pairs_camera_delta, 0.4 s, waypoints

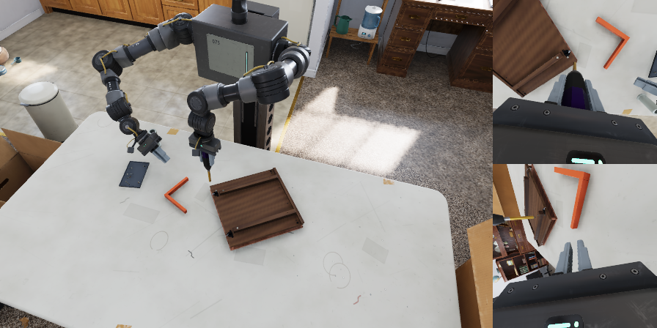R -359 -21 1425, 68 69 25, -68 46 58, 11. L -153 -14 1247, -1 65 76, -89 -35 29, 33. Base. Camera 1166, 1 -65 -76

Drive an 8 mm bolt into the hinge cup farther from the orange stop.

R: position x=-52 y=+3 z=+22 rotation rx=+33.3 ry=+17.2 rz=+28.7 | L: position x=+33 y=+41 z=+0 grip=-33 | base forward=+0 left=+0 turn_left=+0.0
